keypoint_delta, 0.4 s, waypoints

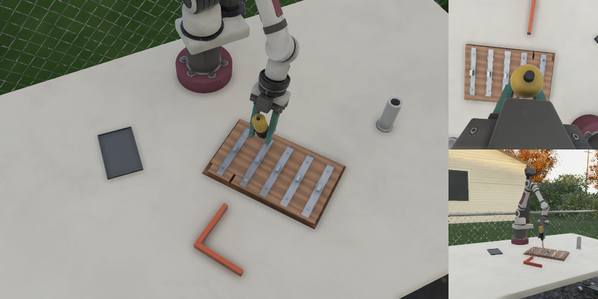R 89 938 676, -14 96 -24, -87 0 49, 32. Camera 1071, 0 83 56, 100 0 0

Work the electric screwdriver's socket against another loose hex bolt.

R514500524461491494518491463
